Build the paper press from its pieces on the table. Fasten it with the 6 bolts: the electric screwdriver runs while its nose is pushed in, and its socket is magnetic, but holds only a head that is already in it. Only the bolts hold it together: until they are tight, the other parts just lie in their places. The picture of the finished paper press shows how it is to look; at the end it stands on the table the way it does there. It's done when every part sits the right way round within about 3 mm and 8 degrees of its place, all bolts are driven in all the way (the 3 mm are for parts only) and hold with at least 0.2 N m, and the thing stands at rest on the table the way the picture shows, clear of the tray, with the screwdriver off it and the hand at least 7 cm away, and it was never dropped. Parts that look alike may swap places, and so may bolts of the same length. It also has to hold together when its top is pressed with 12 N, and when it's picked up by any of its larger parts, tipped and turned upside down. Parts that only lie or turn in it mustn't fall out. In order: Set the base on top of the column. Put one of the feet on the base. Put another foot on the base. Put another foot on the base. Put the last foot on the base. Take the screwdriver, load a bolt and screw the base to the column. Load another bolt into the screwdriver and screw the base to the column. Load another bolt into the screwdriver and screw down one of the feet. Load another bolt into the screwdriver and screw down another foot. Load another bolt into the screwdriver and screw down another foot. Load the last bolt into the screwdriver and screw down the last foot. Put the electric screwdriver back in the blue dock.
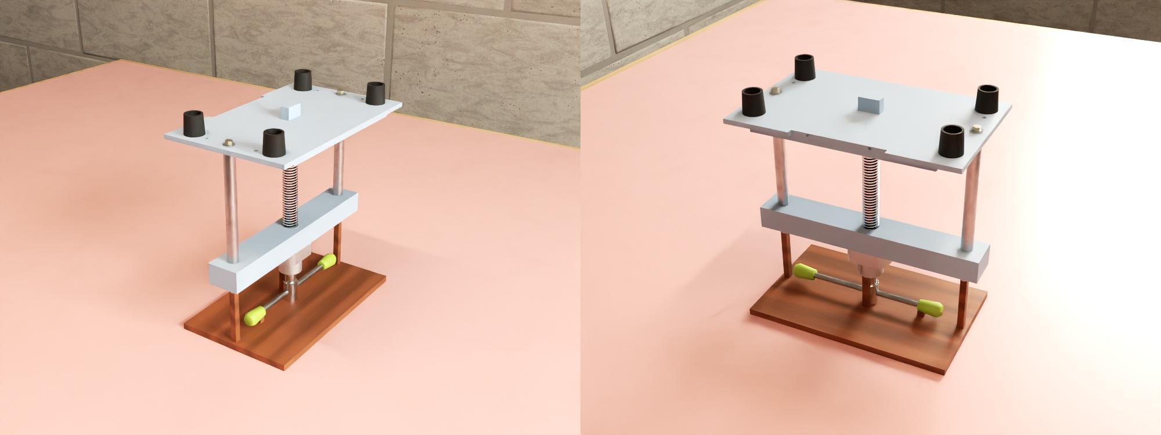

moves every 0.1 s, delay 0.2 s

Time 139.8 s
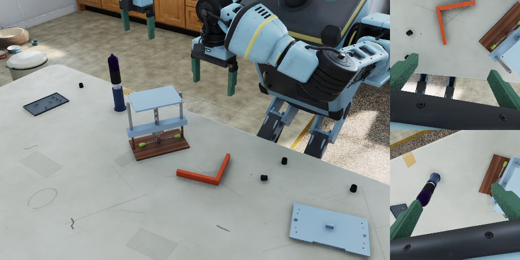C536 R454616545500600500575500434110e475571619 L512627474500600500425500566110e575600438

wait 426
L501501499500499500500
L504502496500497500500e506497496
Re500500500 L511504489500491500490e516492488
L521508479500483500500e528488479
Re500505499 L530513471500477500485e539487474
L534509466500473501500e546485474
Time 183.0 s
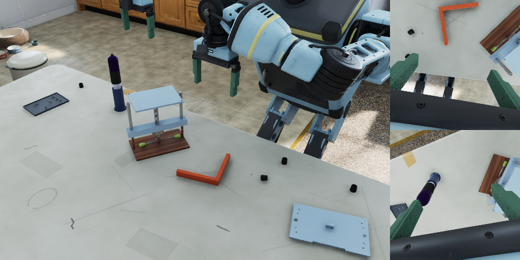C536 R454617545501600500575500434110e475571619 L516629470501600500419500558100e582598433

L537515465501471499489
L535511466500471500500
L534515466500472500490e543507482
L534516464500472500500
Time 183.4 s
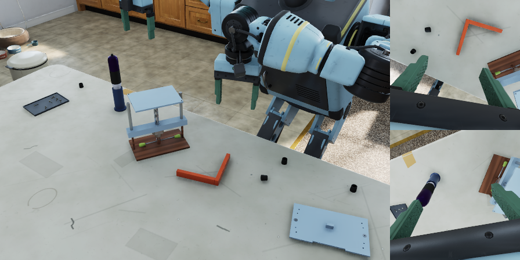C536 R454616545500600500575500434110e475571619 L530634456500600501402500521078e601596422

L535517464500471499489
L535518465500471499500
L535518465500471500491
L535518466500472500500e544509496
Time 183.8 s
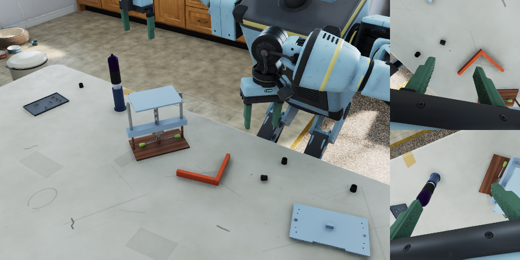C536 R454616545500600500575500434110e475572619 L545641440500600501403500477057e620600416

L535520466500472500496
L534520467500471500500
L534521467500471499500
L533521468500472500500
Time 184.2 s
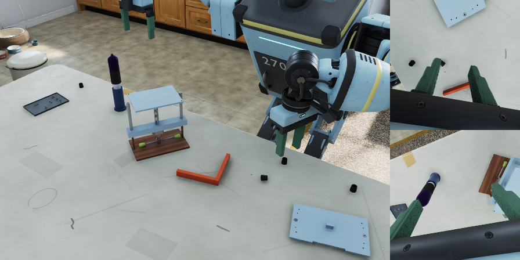C536 R454616545500600500575500434110e475572619 L561650425500600501422500438044e639605415

L530523470500473500500e531508505
L526526474500475500500
L518522481499480500500
L509513490499489500500
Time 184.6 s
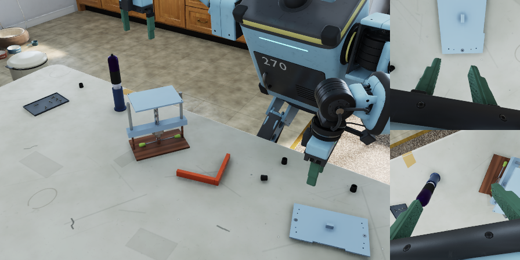C536 R454616545500600500575500434110e475572619 L574660412500600501454501411044e653610417

L503506496500495499500
L501502499
L500501500500499500500
hold
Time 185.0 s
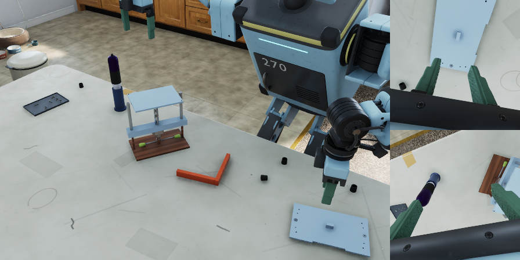C536 R454616545500600500575500434110e475572619 L578665407500600501469501405044e655611418

hold
L500500500
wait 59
L500500500500500500503
L501502500
L502506499500500500490
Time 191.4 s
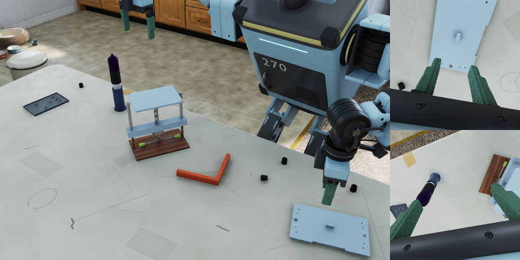C536 R454616545500600500575500434110e475572619 L578665407500600501469501405044e655611418

L506516497
L510526496500500500490
L512533496
L512536497500501500497
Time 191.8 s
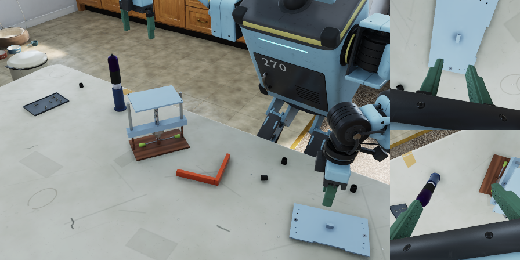C536 R454616545500600500575500434110e475572619 L580670406500600501469501405030e657614418

L509535498
L505530498
L502522498
L500516500e498502500
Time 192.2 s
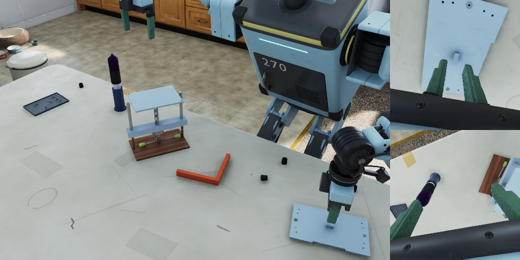C536 R454616545500600500575500434110e475572619 L584685405500600501469501405026e659619419

L500509500
L499504500
hold
hold
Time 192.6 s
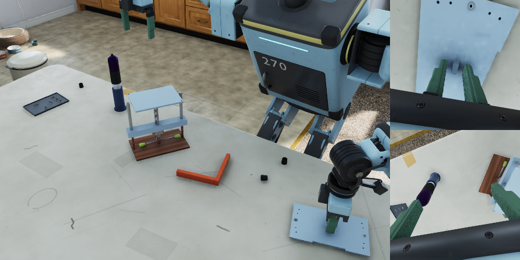C536 R454616545500600500575500434110e475572619 L585691405500600501469501405026e658620419

hold
hold
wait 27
L500500500500500500474
hold
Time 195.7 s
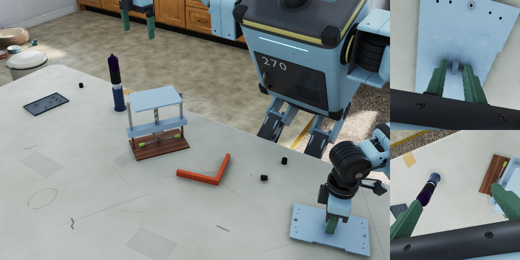C536 R454616545500600500575500434110e475572619 L584691405500600501469501405026e658620419

hold
hold
hold
hold
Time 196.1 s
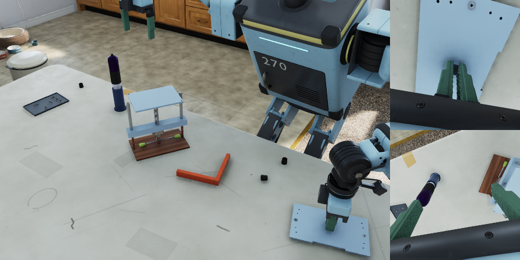C536 R454616545500600500575500434110e475572619 L584691405500600501469501405008e658620419

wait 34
R500498500 L500499499
R500493500 L499493499e502506502
R500484500e504483501 L499483498499500501500
R501476501499500501500e506473501 L499472499e503499506
R501472502e506467501 L499466500
R500470501e505464500 L500467501e500492508
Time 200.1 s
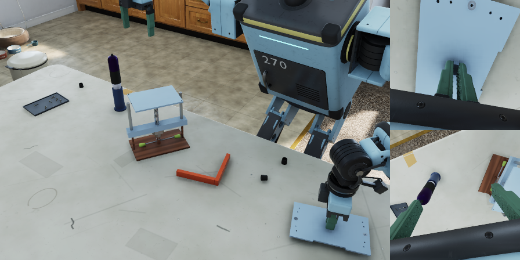C536 R454611545500600500575500434110e477565619 L584687404499600500469500405008e660620420

R500470500e504463500 L499467499e499492509
R500475500e502465500 L500473500e498493510
R500482500e500471500 L500479501e497495510
R499491500501500499500e497481499 L501489502e497504511
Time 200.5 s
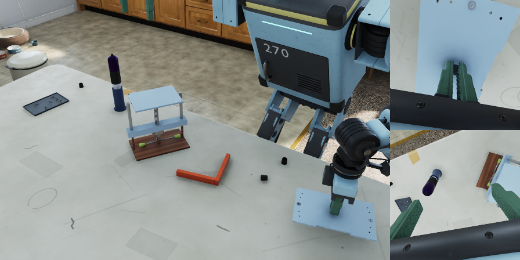C536 R454598545499600499575500434110e480550619 L584673404499600500469500405008e660616423

R499499500 L501498502501500499500e497510509
hold
R500501500
hold
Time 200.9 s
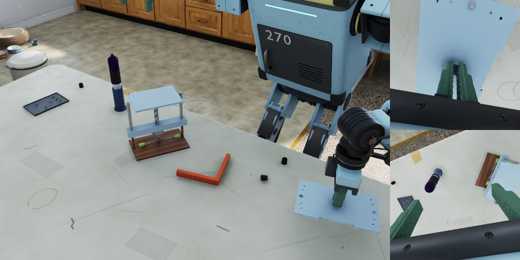C536 R454595545501600500575500434110e479545618 L584670405500600501468501405008e658619426

hold
hold
hold
hold
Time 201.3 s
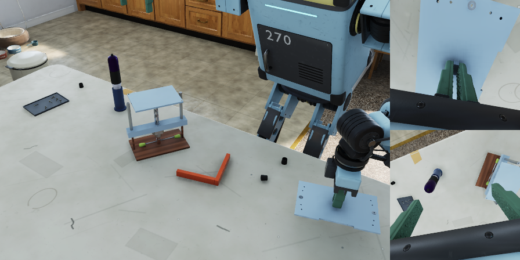C536 R454595545500600500575500434110e479545618 L584670405500600501468501405008e658619426

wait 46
B500499500
B500496500
B500491500
B500487500
B500483500
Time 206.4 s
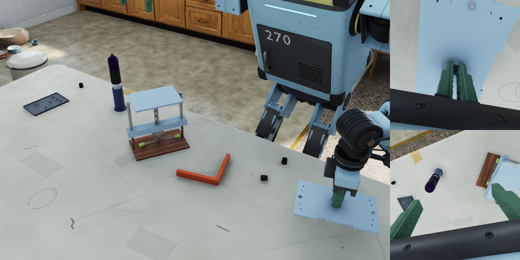C536 R453595546500600500575500434110e478545619 L583670406500600501468501405008e657619427

B500479500
B500475500
B500472500
B500470500
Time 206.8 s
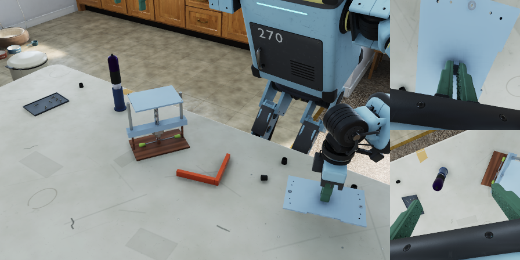C536 R446595552500600500575500434110e471545625 L577670412500600501468501405008e650619433

B500468499
B500465499
B500464500
B500463500
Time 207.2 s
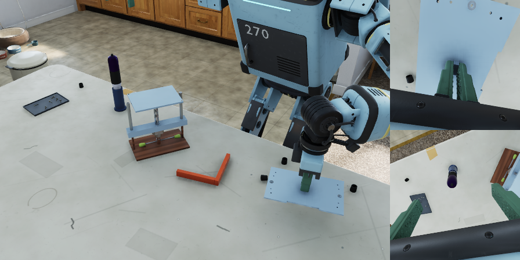C536 R435595562500600500575500434110e460545635 L566670421500600501468501405008e640619442

B500462500
L500498500 B500462500
B500463500
B500464500
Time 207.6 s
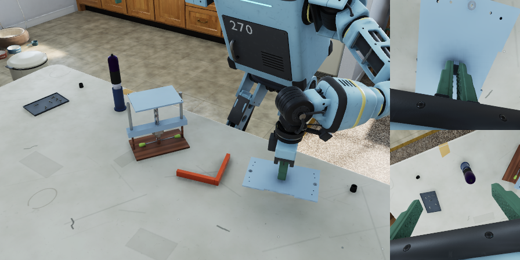C536 R423595573500600500575500434110e448545645 L553670432500600501468501405008e627619453

B500465500
B500467500
B500469499
B500472499
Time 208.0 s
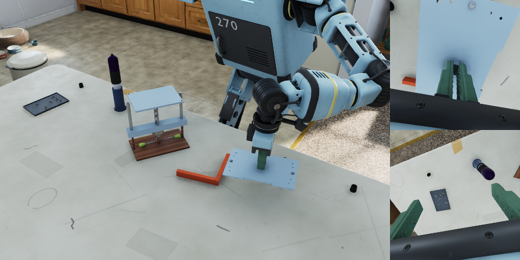C536 R411595583500600500575500434110e437545656 L542670442500600501468501405008e616619463

B500475500
B500479500
R501500500 B500483500
B500487500
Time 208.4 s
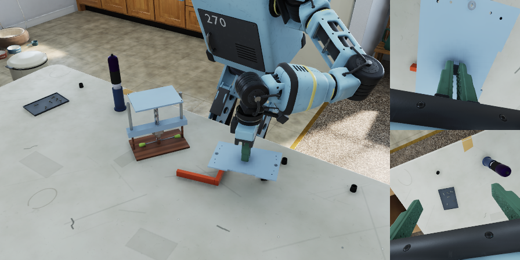C536 R403595590500600500575500434110e428545663 L533670450500600501468501405008e607619471

B500491500
hold
hold
hold
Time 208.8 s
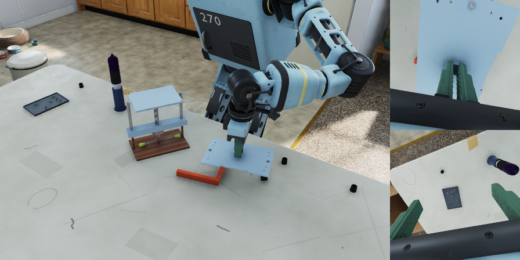C536 R399595593500600500575500434110e425546666 L530670452500600501468501405008e604619473

hold
hold
hold
hold
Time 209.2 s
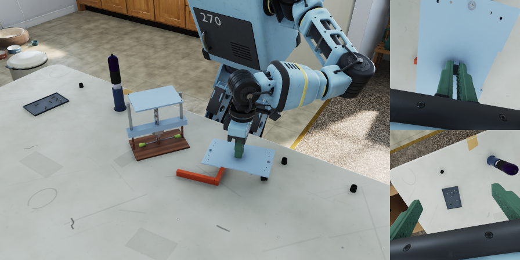C536 R400595593500600500575500434110e425545666 L530670452500600501468501405008e604619473

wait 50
R500500501
R498501503500501500500
R494503506499503500500
R491504509499505500500
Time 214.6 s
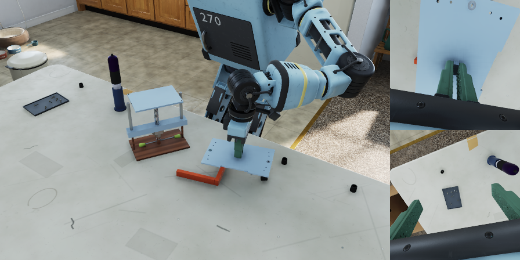C536 R400595593500600500575500434110e425546666 L530670452500600501468501405008e604619473

R488506512498506501500e501505509
R485509514498507501500
R483511517498509500500e501510513
R481515520498510500500
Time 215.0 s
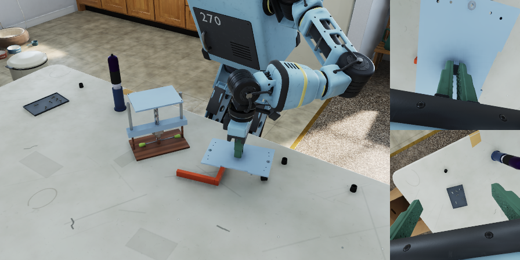C536 R395598598499600497569498427110e425549670 L530670452500600501468501405008e604619473

R481517522498511500500e501516516
R481521523498512500500
R481524523498512500500e501520516
R481529522498512499500
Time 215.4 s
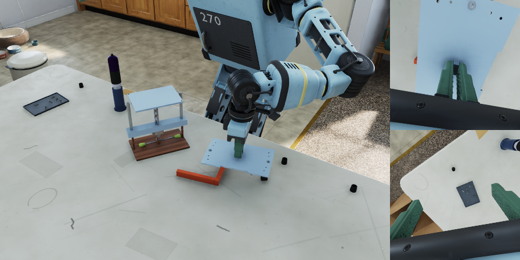C536 R386605607499600494555496417110e425556677 L530670452500600501468501405008e604619473

R483533521498512499500
R485537519498511498500
R487540516498510498500e497528509
R490542512499509498500e496530507
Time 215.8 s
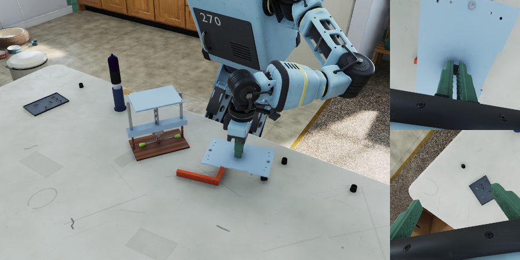C536 R379619616500600491540491409110e425567683 L530670452500600501468501405008e604619473

R492544507500508498500e494531504
R495545503500507497500e493530500
R497546499500505497500e493530497
R500546494501504498500
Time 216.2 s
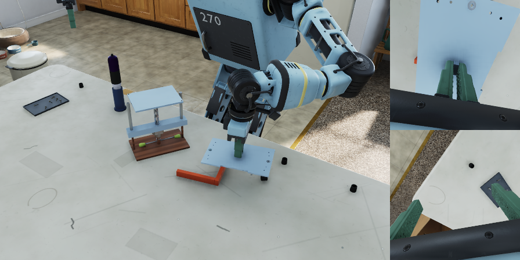C536 R375638620503599489528489405110e423580685 L530670452500600501468501405008e604618473

R502541490502503499500
R503539487
R504538485502500499500e491524487
R504534483502499500500
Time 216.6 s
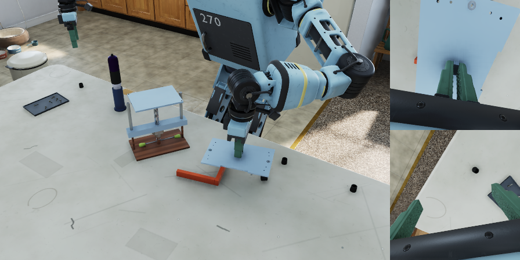C536 R376657615505599491523490403110e419593681 L530670452500600501468501405008e604619473

R504531480502498501500e490517483
R506531482503498501500
R504522482502498502500e492511484
R504519484502497502500
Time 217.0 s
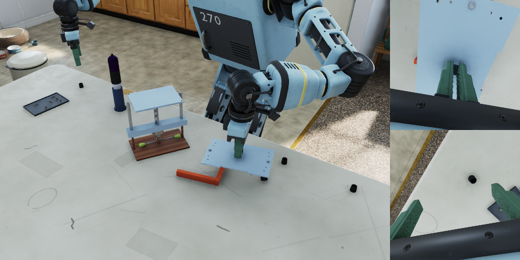C536 R377671608505600495525494403110e415601674 L530671452500600501468501405008e604619473

R503517486502497502500e493507486
R504515487502497502500
R502510488501498502500e495503489
R502507491501498502500
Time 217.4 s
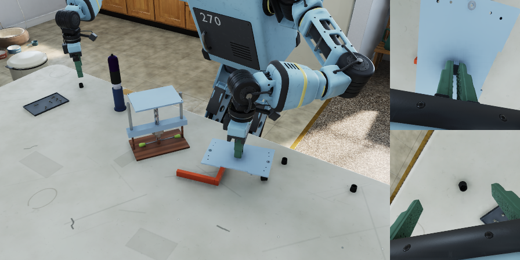C536 R379679601502600498530498404110e412605668 L530671452500600501468501405008e604620473

R501506494
R501505497501499500500
R500502498
hold
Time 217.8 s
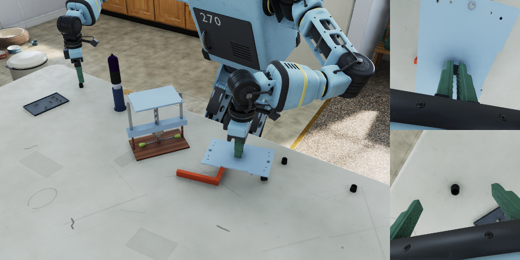C536 R379682598501600500532499405110e411606665 L530670452500600501468501405008e604619473

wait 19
R500500501500500500496
hold
R500502500500500500480
R499505500
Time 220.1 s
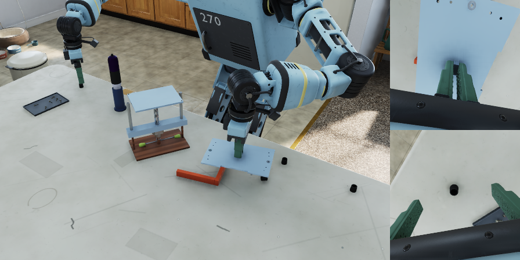C536 R379682598501600500532500405106e411606665 L530670452500600501468501405008e604619473

R498507501500500500476
R498508501
R499509500500500501471
R499509500
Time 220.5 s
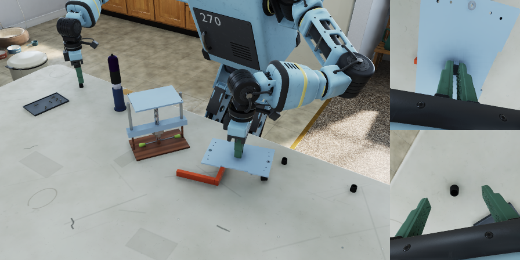C536 R379684598501600500532500405068e411607664 L530670452500600501468501405008e604619473

R499509501500500500478
R499510501
R499511500
R499512500
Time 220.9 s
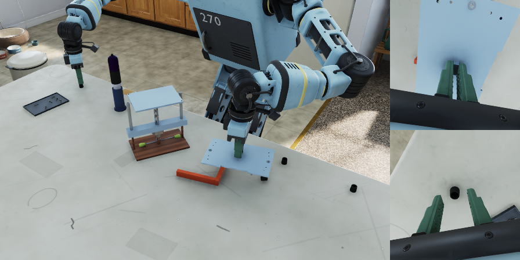C536 R378688598500600500532500405031e411609663 L530670452500600501468501405008e604619473

R499510501
R500506500
R500503500500500500503
hold
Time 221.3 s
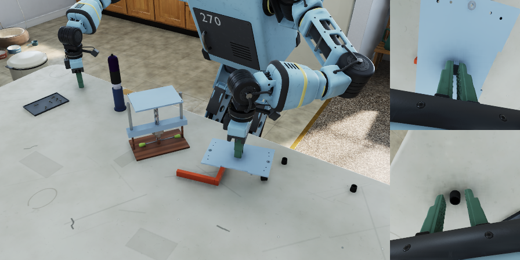C536 R378693598500600500532500405031e411610662 L530670452500600501468501405008e604619473

R500500501500500500496
hold
R500500500
hold
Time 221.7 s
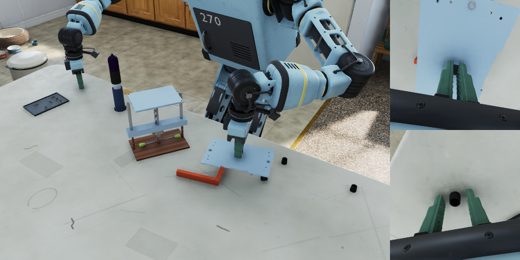C536 R378693598500600500532500405030e411610662 L530670452500600501468501405008e604619473

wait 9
R500500501500500500469
hold
hold
hold
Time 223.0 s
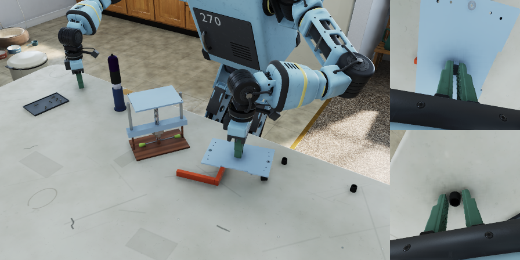C536 R378693598500600500532500405016e411610662 L530670452500600501468501405008e604619473

R500500500
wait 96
R500499500 L500497500500501500500
R500498500 L500494501500502500500
R500493500499499500500e499493502 L500489501500506500500
R501484500499498500500 L499483501500511500500
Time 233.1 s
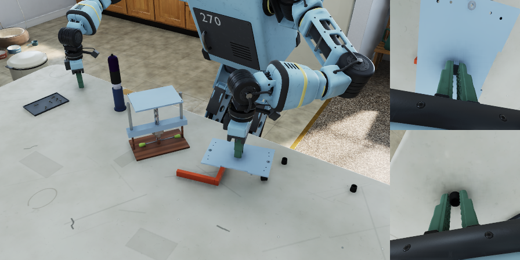C536 R378693598500600500532500405016e411610662 L530670452500600501467501406008e604619473

R501474498500494500500 L497477502500515500500
R502464496500488500500 L496474503500517500500
R505457493500484500500 L494473503500518500500
R510455489500481500500 L493474505500518500500
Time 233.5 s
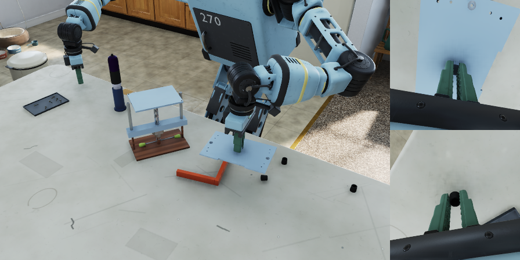C536 R378684597500600500538500408016e410606664 L529662453500600501450501413008e603616472

R515456484501479500500 L491474507500519500500
R518457478501479500500 L489476508500519500500
R520459474500479499500 L487478509500518500500e488489495
R522461473500479499500 L485480510500518500500e488484494
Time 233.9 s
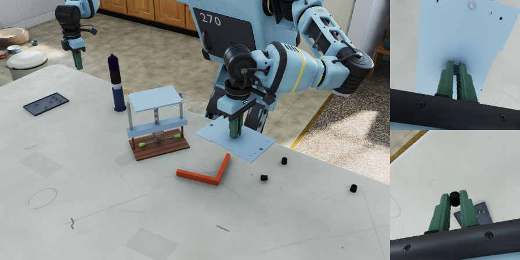C536 R383665591500600500563500423016e409602663 L526652455500600501428501431008e599613470

R523464471500479500500 L484481511500518500500e487484494
R525467469500479500500 L483483512500518500500e486485494
R526469467500479500500 L482484513500518501500e485485495
R527472466500479500500 L482485513500518500500e484484495
